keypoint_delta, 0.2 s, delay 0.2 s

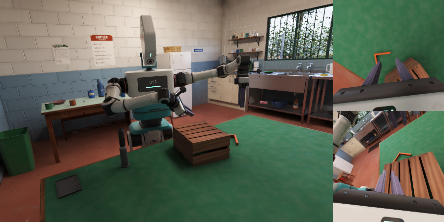R 126 310 1064, 57 54 62, 27 59 -76, 17. L 439 287 1113, 0 100 0, -20 0 -98, 53. Base. Camera 555, -1 26 96, 100 5 0

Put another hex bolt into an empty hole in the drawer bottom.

R423487451500518487472532485 L500500500
